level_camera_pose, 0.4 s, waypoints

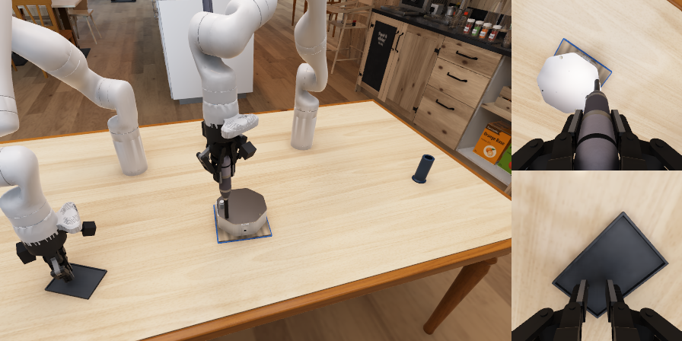R -442 640 428, 0 100 0, 56 0 -83, 20. L -66 448 581, 0 100 0, -71 1 -71, 32. Camera 1438, 1 61 79, 100 -2 0
R390660357500600500556500417020 L483612395500600500429501429032

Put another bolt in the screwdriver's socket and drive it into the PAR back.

R390658357 L484614396500600500429500429022
